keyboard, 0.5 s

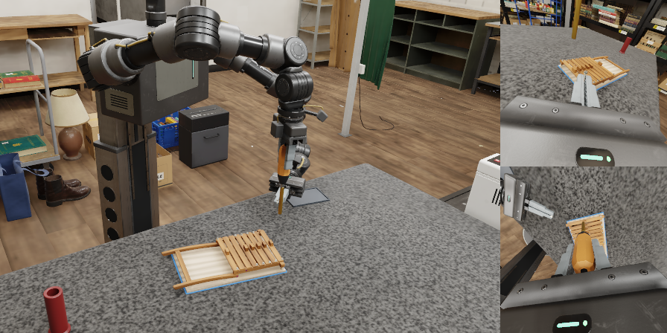R 120 532 1115, -3 100 -2, 36 -1 -93, 31. L 124 730 1235, -34 16 -93, -94 0 35, 2. Base. Camera 829, 2 44 90, 100 -5 0

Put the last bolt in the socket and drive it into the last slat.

R> d1 f3 w85 x31
